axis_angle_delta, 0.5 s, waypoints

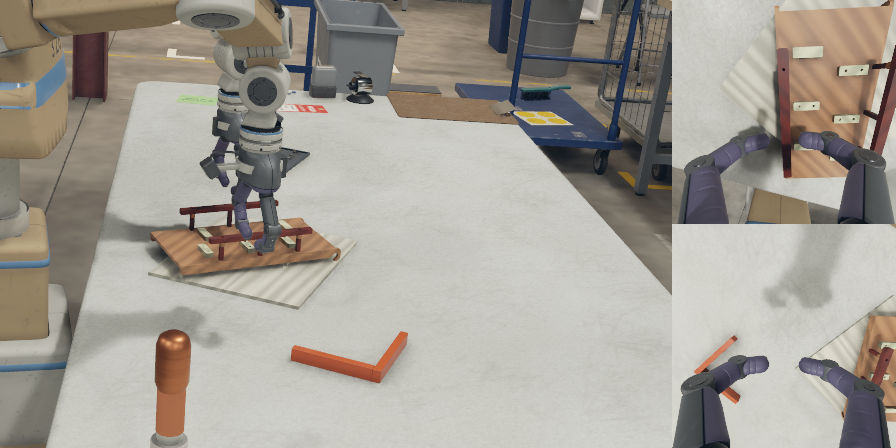R 369 -289 131, 0 0 -100, -20 98 0, 30, tips 0 -24 129, 0 23 130. L 400 40 93, 0 1 -100, 21 -98 0, 30, tips 0 23 130, 0 -23 131. Base. Camera 27 -1711 739, 29 89 -36, 96 -27 9

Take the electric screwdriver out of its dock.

right position: 0.0 0.0 0.0; thumb: 0.0 0.0 0.0; index: 0.0 -0.1 0.0
left gripper: 3.0; thumb: 0.0 0.0 0.0; index: 0.0 0.0 0.0
base: 0.0 0.5 -5.6
